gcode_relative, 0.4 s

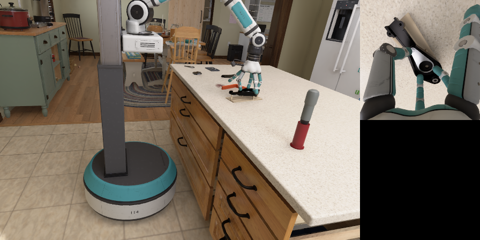R 616 -219 824, -4 0 -100, 97 22 -4, 66, tips 0 -41 146, 109 -36 133, 24 33 147, -24 33 146, -112 -36 130. Base. Camera -51 -1357 1184, 23 88 -41, 97 -23 6

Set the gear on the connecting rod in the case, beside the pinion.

G91 G1 X11.7 Y3.3 Z16.1 A-0.2 B-1.4 C-0.5 S76.3
M100 (thumb) 0.0 -2.7 0.0
M100 (middle) 1.1 1.5 -0.3
M100 (ring) -1.5 1.3 -0.2
